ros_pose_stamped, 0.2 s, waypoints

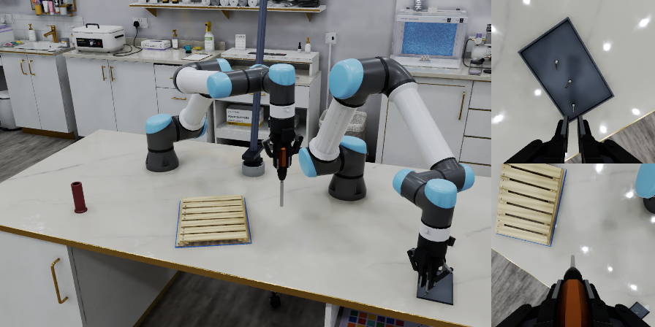R 477 266 294, 1 2 -100, -62 79 1, 30. L 625 726 56, 0 0 -100, 55 84 0, 12. Camera 1807 642 905, -85 -32 -41, -34 94 -2
right_pose: {position: {x: 0.4768, y: 0.2657, z: 0.2936}, orientation: {x: -0.328, y: 0.945, z: 0.007, w: 0.006}}
right_gripper: {position: 0.0301}
left_pose: {position: {x: 0.6250, y: 0.7259, z: 0.0559}, orientation: {x: 0.285, y: 0.959, z: 0.001, w: 0.001}}
left_gripper: {position: 0.0124}

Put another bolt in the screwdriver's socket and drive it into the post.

right_pose: {position: {x: 0.4768, y: 0.2657, z: 0.2945}, orientation: {x: -0.328, y: 0.945, z: 0.007, w: 0.007}}
right_gripper: {position: 0.0213}
left_pose: {position: {x: 0.6275, y: 0.7252, z: 0.0557}, orientation: {x: 0.284, y: 0.959, z: 0.001, w: 0.002}}
